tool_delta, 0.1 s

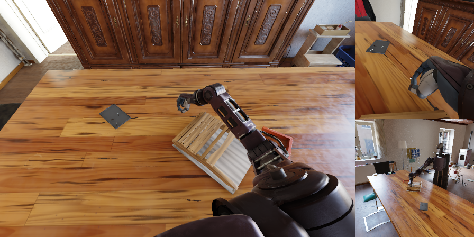R 6 541 452, -40 89 -19, -42 0 91, 0, tips 15 33 90, 16 44 91, 6 37 57, -8 35 50, -18 34 46. Base. Head -24 53. Camera 650, 0 80 60, 100 0 0

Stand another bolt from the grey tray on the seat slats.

R497455502507513487500t500501499i501498499m500500499r500500500l500500500
